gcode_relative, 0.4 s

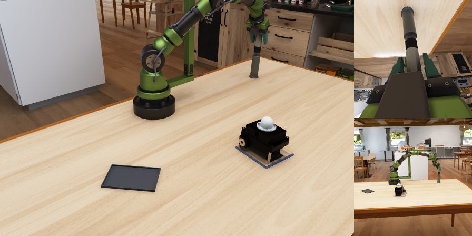R 41 623 189, -13 52 -85, -97 -23 0, 52. Camera 875 -647 553, -66 58 -48, 66 75 0

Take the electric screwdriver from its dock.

G91 G1 X0.3 Y0.1 Z-14.3
